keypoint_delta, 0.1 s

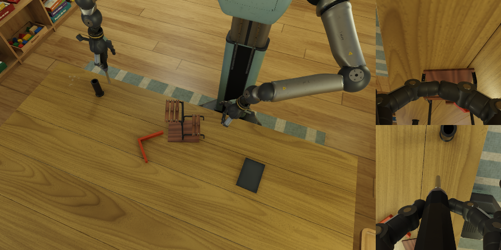R -386 862 884, -8 100 -2, 17 3 98, 22, tips 0 -22 144, 23 78 145, 0 17 145, -23 77 145. L 168 1040 690, -43 90 9, -19 0 -98, 0, tips 0 8 128, 23 -89 140, 0 -5 130, -23 -84 143. Base. Camera 1143, 0 85 53, 100 0 0

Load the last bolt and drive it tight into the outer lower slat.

R540484480505502515500501486t500521492i500500500m500472486 L508499495486493503486493503t500496497i500497498m500503499r500500500 B500500500
